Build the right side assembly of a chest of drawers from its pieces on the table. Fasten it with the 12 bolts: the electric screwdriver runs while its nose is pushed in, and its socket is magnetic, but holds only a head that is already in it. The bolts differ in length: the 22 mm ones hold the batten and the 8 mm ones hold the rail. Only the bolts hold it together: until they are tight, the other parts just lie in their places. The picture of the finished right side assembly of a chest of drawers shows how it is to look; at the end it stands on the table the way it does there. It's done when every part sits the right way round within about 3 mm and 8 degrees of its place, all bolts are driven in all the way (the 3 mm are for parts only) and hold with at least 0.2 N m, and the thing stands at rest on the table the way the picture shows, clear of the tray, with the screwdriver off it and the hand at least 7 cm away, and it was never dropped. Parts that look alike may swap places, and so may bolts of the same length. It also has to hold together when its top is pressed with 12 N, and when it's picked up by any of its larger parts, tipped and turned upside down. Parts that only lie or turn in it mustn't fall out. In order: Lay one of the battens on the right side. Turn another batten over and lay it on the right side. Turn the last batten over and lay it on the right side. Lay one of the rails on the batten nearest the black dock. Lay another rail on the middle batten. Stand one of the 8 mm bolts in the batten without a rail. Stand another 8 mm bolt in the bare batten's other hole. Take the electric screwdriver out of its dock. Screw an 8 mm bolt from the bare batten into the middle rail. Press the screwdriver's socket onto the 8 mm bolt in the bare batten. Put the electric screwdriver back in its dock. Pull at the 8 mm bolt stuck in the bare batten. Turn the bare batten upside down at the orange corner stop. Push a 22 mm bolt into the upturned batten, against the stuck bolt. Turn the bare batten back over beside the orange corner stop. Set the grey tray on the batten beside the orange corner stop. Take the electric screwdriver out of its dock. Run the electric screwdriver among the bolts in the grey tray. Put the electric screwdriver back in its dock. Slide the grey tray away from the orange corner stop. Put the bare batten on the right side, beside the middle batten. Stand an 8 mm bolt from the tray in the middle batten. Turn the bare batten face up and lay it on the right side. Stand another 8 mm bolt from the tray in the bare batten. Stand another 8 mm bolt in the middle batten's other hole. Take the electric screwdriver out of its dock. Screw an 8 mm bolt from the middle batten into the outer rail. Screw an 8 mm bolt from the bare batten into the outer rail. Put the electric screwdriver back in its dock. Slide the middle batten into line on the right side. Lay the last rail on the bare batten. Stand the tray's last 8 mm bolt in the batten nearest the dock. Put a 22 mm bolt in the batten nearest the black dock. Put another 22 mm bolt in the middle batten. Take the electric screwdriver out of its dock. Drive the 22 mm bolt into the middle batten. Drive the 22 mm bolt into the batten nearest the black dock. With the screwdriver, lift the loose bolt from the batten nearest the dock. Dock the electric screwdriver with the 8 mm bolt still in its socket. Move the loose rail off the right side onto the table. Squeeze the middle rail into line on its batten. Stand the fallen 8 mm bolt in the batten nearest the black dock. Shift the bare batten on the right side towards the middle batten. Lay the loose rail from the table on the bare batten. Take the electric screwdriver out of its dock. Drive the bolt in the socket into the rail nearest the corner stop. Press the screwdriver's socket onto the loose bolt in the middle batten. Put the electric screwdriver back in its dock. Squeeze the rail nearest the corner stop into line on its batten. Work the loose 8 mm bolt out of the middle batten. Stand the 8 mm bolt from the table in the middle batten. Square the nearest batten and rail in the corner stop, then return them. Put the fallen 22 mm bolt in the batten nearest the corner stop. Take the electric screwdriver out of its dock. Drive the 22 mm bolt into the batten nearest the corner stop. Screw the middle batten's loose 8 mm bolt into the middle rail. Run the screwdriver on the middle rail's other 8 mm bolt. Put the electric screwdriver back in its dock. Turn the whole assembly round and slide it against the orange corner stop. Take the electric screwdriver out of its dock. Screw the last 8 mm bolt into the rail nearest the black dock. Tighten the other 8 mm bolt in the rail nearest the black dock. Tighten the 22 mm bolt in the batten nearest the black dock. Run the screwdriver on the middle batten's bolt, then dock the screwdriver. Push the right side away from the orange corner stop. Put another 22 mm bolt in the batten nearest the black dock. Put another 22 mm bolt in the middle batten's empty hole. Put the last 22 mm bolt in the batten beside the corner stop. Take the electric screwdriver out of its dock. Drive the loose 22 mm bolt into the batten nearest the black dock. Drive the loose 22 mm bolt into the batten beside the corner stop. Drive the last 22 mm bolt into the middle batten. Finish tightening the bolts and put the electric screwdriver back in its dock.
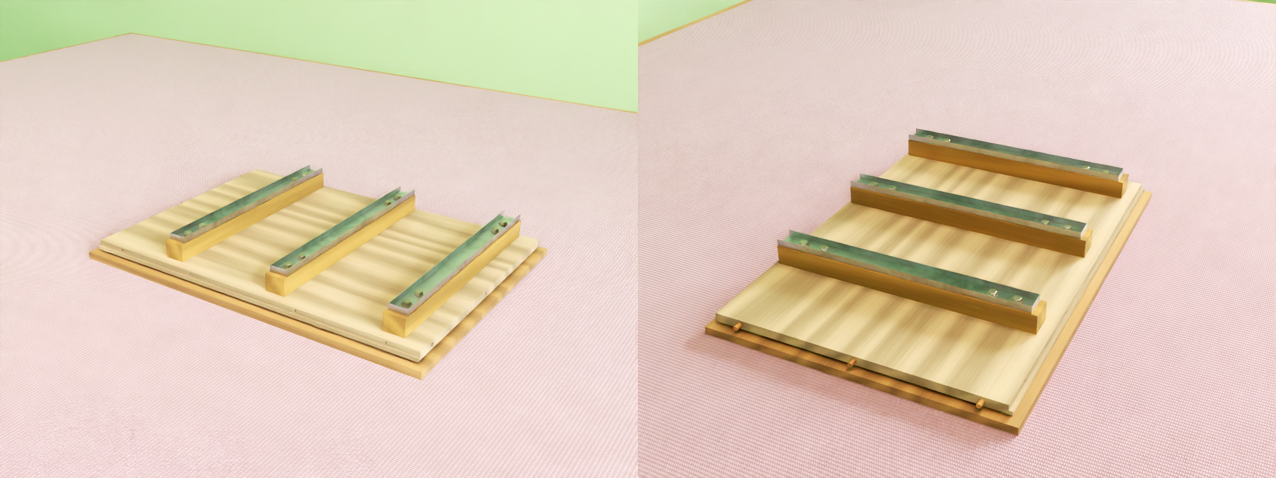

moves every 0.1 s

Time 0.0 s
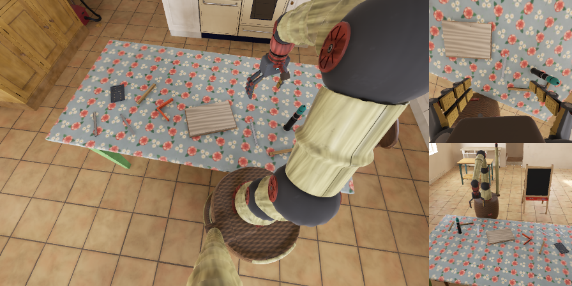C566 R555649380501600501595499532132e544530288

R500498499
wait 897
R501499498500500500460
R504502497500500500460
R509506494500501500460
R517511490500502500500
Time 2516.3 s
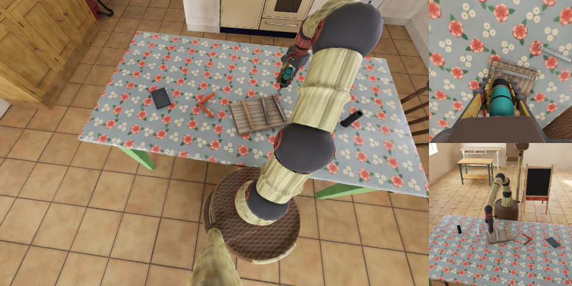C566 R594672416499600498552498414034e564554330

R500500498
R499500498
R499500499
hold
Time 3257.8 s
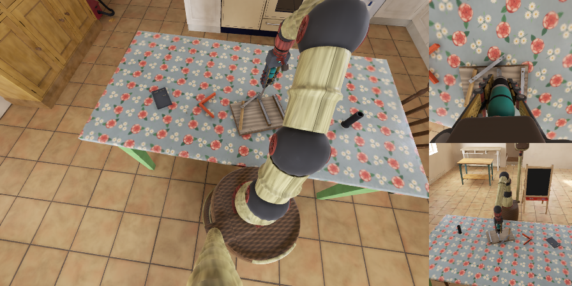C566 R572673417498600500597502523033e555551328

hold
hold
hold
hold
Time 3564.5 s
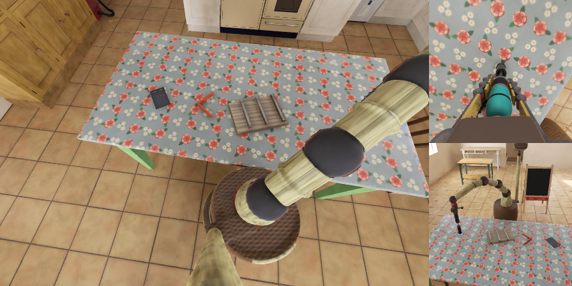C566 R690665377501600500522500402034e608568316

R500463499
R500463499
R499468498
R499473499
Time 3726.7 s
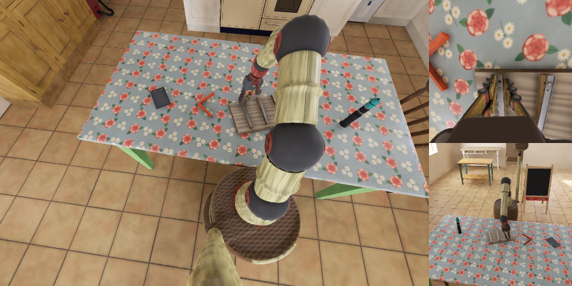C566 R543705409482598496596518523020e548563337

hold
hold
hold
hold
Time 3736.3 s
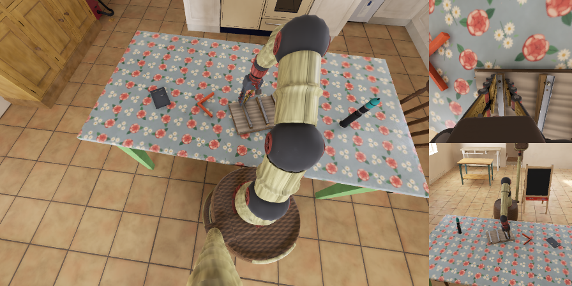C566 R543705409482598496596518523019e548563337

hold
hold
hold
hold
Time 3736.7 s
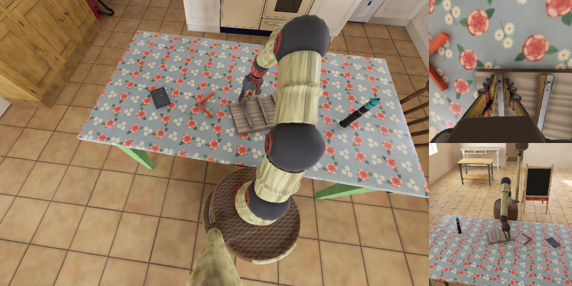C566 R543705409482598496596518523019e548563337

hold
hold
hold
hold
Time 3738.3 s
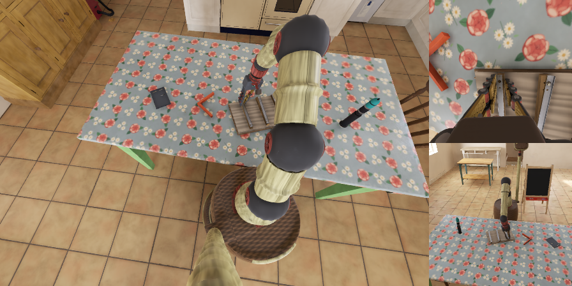C566 R543705409482598496596518523019e548563337

hold
hold
hold
hold
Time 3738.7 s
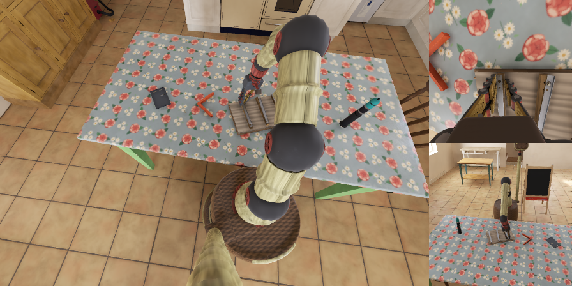C566 R543705409482598496596518523019e548563337

hold
hold
hold
hold
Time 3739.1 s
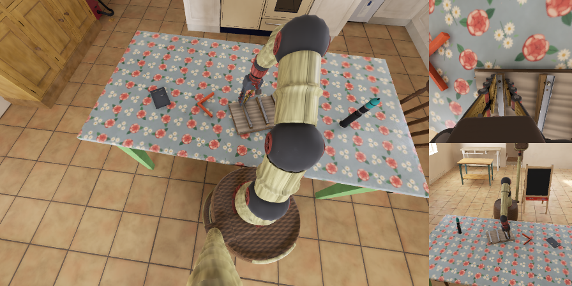C566 R543705409482598496596518523019e548563337

hold
hold
hold
hold
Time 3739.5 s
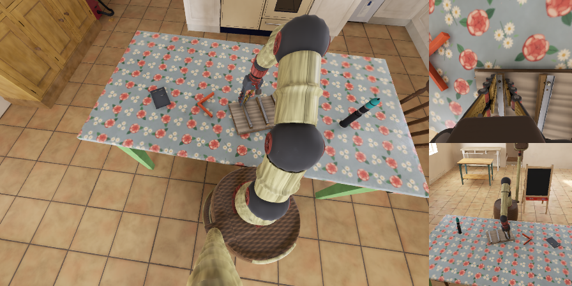C566 R543705409482598496596518523019e548563337

hold
hold
hold
hold
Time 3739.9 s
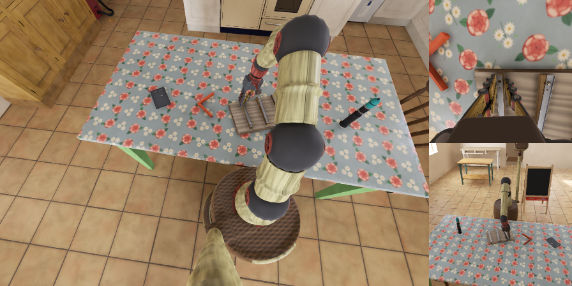C566 R543705409482598496596518523019e548563337

hold
hold
hold
hold
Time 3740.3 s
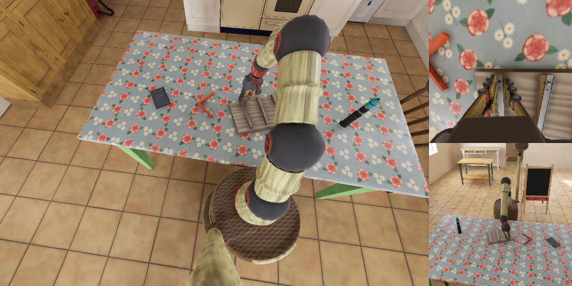C566 R543705409482598496596518523019e548563337

hold
hold
hold
hold
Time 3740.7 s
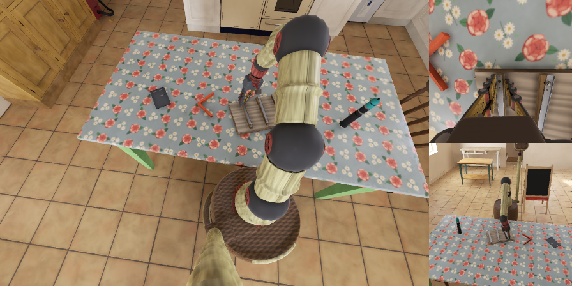C566 R543705409482598496596518523019e548563337

hold
hold
hold
hold
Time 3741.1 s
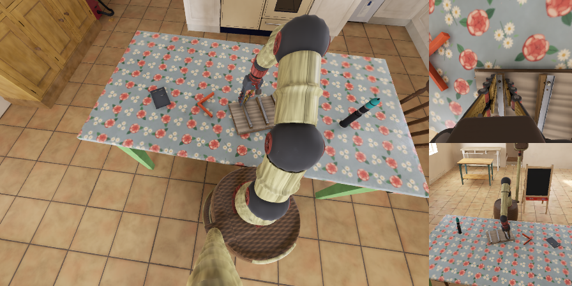C566 R543705409482598496596518523019e548563337

hold
hold
hold
hold
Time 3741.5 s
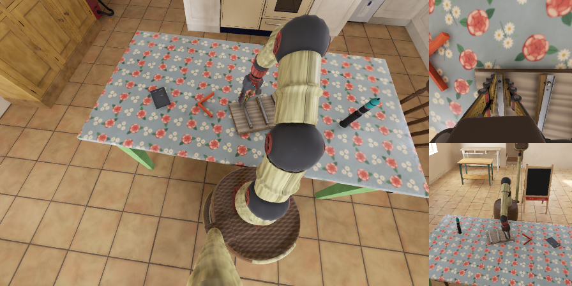C566 R543705409482598496596518523019e548563337

hold
hold
hold
hold
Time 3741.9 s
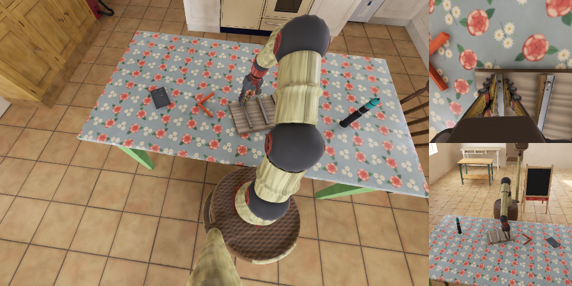C566 R543705409482598496596518523019e548563337

hold
hold
hold
hold
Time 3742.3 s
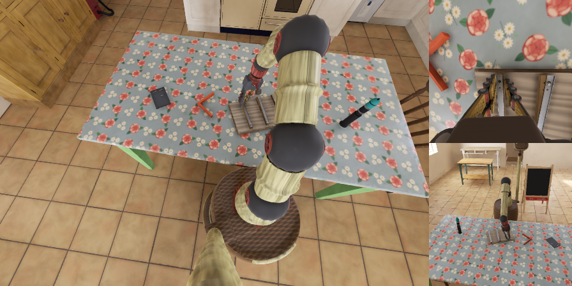C566 R543705409482598496596518523019e548563337

hold
hold
hold
hold
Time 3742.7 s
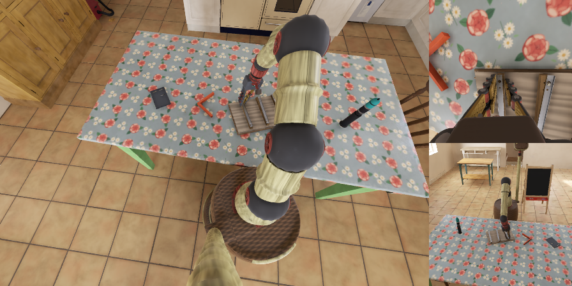C566 R543705409482598496596518523019e548563337

hold
hold
hold
hold
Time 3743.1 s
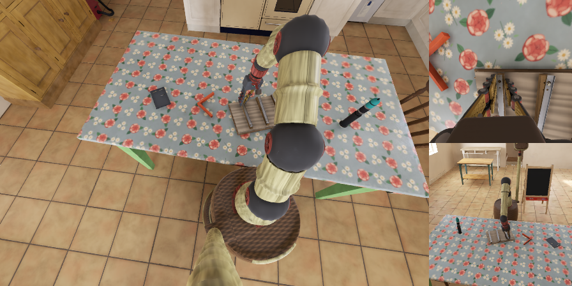C566 R543705409482598496596518523019e548563337

hold
hold
hold
hold
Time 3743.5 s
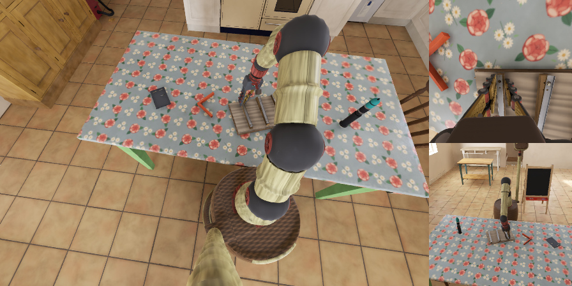C566 R543705409482598496596518523019e548563337

hold
hold
hold
hold
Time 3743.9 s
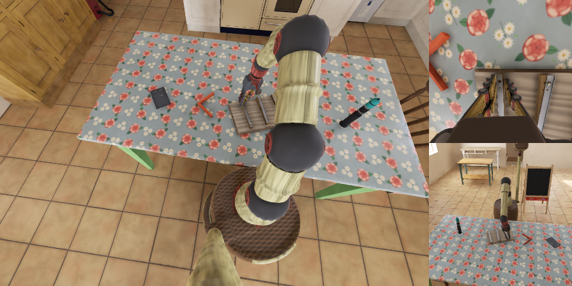C566 R543705409482598496596518523019e548563337

hold
hold
hold
hold
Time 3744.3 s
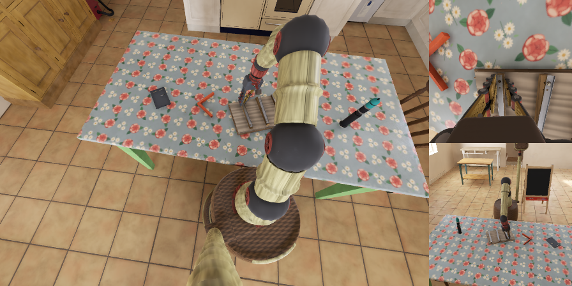C566 R543705409482598496596518523019e548563337

hold
hold
hold
hold
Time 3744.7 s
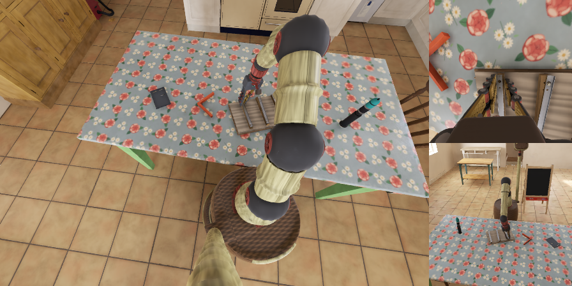C566 R543705409482598496596518523019e548563337

hold
hold
hold
hold
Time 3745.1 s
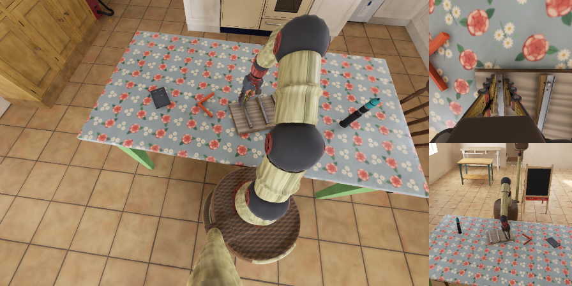C566 R543705409482598496596518523019e548563337

hold
hold
hold
hold
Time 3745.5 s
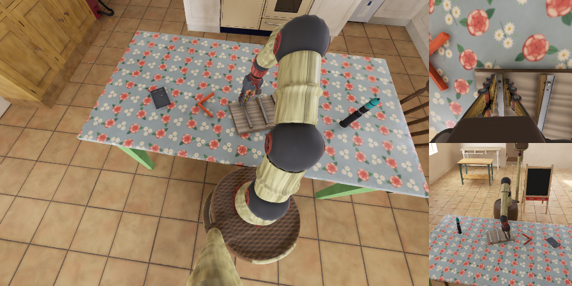C566 R543705409482598496596518523019e548563337

hold
hold
hold
hold
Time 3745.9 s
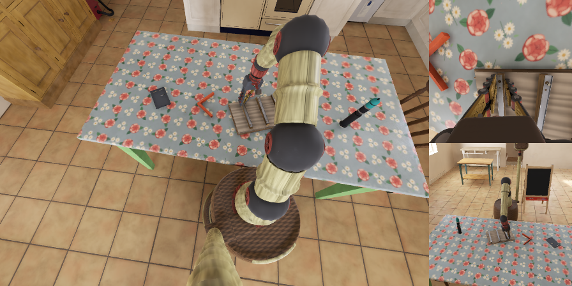C566 R543705409482598496596518523019e548563337

hold
hold
hold
hold
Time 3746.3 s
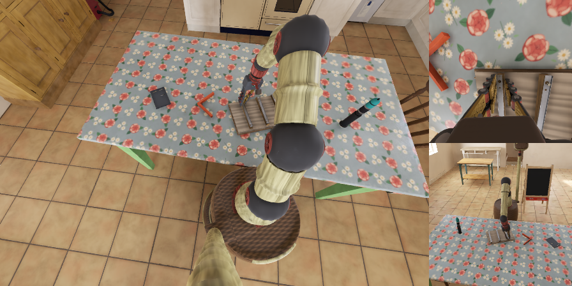C566 R543705409482598496596518523019e548563337

hold
hold
hold
hold
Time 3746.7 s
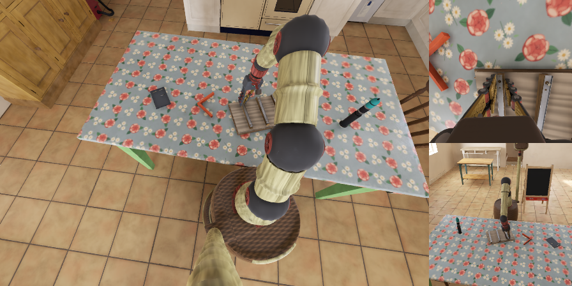C566 R543705409482598496596518523019e548563337

hold
hold
hold
R499499499500501501515
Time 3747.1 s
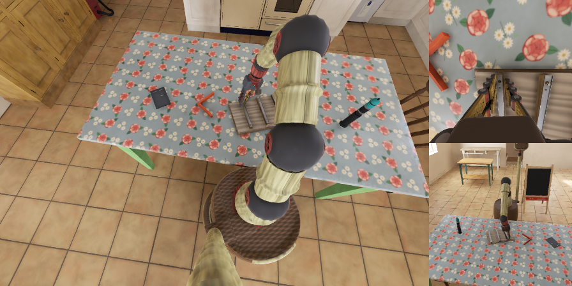C566 R543705409482598496596518523019e548563337

hold
hold
hold
hold
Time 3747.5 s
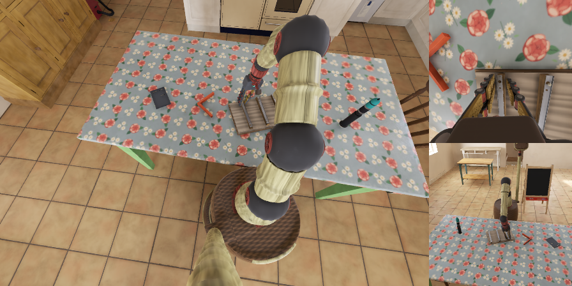C566 R543705409482598496596519522033e549563337

R500498499500500500490
hold
hold
R500498499500500499496
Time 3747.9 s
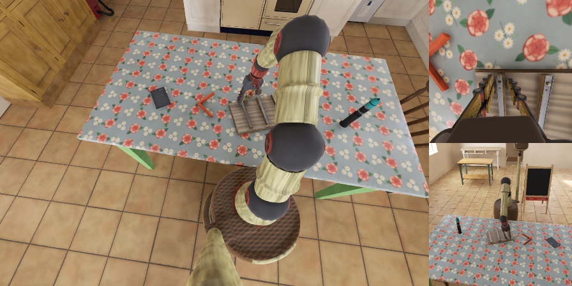C566 R543705410482598496596519522032e549563337

hold
hold
hold
hold
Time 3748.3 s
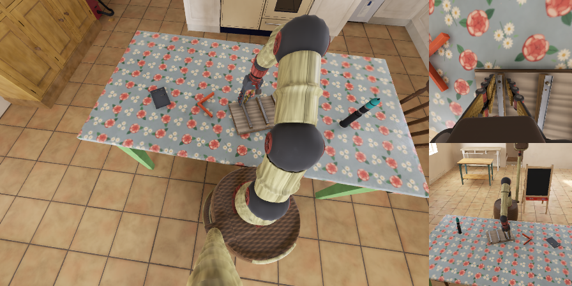C566 R543705410482598496596518522026e549563337

hold
hold
hold
hold
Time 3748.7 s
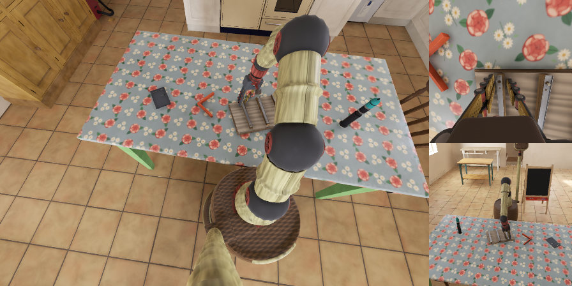C566 R543705410482598496596518522030e549563337

hold
hold
hold
hold
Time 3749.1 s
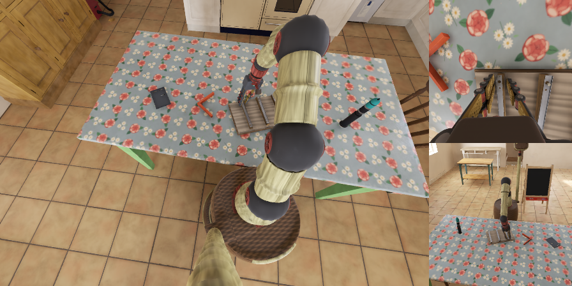C566 R543705410482598496596518522030e549563337

hold
hold
hold
hold
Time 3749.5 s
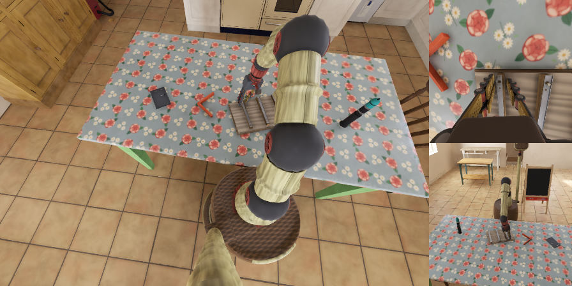C566 R543705410482598496596518522030e549563337

hold
hold
hold
hold
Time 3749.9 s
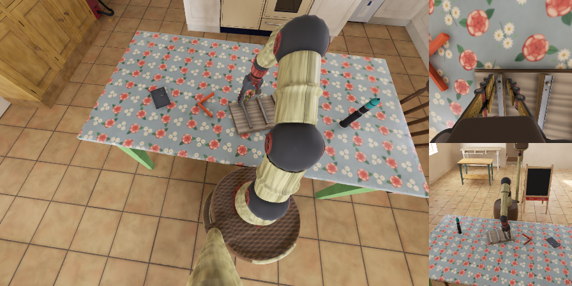C566 R543705410482598496596518522030e549563337

hold
R500497498
R500495498
R501492499
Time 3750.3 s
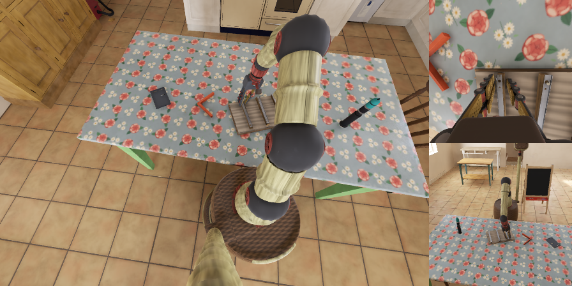C566 R544704409482598496596518522030e549563337

R501490499
R502487499
R502485500
R502486500
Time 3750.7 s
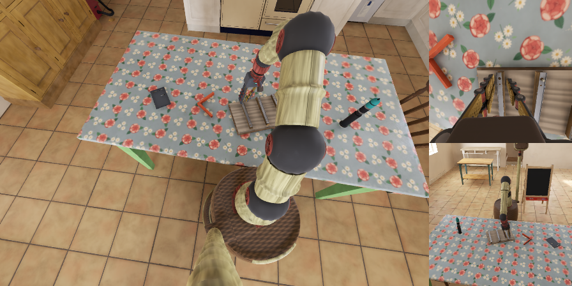C566 R544699410482598496596518522030e549561335

R502488500
R501491499
R501493499
R500496499
